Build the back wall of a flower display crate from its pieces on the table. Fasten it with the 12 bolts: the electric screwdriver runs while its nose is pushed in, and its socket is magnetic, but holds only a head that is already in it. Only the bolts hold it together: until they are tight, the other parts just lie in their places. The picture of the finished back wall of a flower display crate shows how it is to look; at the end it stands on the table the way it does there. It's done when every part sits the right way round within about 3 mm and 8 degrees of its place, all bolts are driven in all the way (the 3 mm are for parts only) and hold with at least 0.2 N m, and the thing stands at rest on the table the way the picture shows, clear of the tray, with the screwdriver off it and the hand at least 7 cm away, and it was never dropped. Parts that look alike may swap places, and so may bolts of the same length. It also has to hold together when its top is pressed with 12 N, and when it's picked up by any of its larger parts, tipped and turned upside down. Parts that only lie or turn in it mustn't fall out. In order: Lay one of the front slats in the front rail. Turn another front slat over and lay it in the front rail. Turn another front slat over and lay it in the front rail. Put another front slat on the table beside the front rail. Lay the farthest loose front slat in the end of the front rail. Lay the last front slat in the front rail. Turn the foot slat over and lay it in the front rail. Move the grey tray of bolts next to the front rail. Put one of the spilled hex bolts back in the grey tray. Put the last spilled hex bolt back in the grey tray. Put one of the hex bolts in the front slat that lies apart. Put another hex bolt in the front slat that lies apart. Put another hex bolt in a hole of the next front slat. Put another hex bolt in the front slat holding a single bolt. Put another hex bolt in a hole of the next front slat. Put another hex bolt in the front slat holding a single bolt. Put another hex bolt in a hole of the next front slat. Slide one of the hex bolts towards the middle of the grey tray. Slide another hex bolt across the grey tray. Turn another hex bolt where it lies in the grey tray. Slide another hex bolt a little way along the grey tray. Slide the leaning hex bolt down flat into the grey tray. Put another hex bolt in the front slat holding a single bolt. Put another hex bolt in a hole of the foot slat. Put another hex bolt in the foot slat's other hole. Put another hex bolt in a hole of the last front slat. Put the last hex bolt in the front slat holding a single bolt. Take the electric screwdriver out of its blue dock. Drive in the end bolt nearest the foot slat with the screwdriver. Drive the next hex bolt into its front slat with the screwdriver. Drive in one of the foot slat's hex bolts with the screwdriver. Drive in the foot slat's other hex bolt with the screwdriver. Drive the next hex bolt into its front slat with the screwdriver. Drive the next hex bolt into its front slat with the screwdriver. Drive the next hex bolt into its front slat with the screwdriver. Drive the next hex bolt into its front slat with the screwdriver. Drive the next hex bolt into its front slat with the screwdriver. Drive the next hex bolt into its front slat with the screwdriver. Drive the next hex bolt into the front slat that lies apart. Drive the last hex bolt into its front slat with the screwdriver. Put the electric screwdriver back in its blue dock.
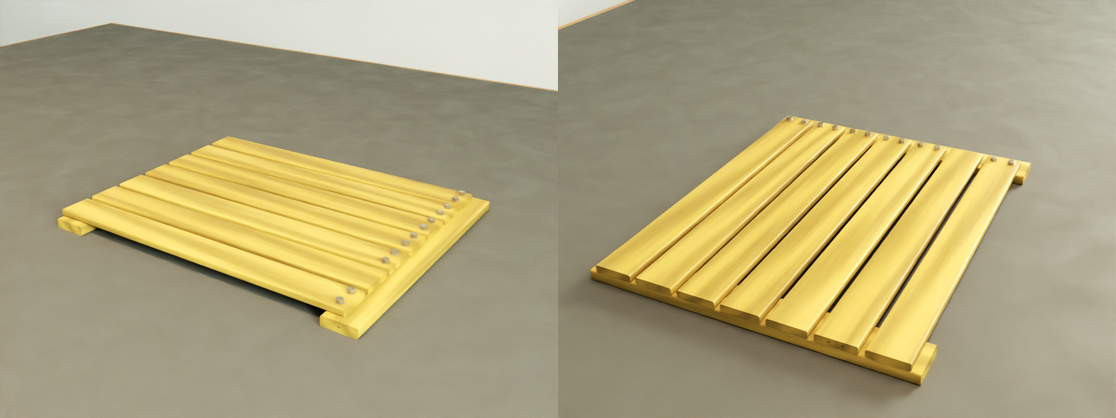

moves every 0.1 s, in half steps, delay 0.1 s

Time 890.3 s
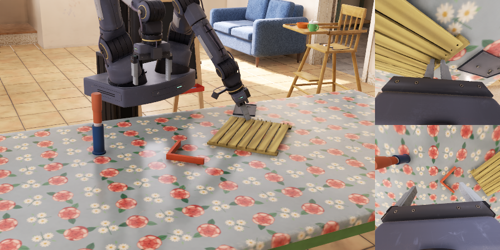C521 R472609636501600500587499549110e423522690 L566667710543590505486501599012e499552733

L494480501
L492470504499502502500
L491462506499506504504
L491462506499516512500
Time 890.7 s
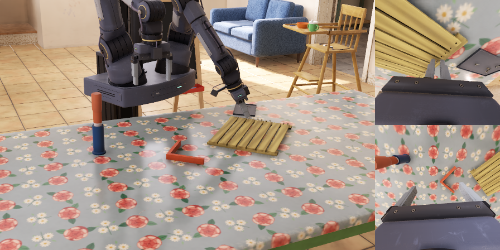C521 R472609636501600500587499549110e423522690 L565663710542590505487501599012e498549735

L490468510500526520500
L494478518500534530500
L494488525503544537500
L495494526506550539500
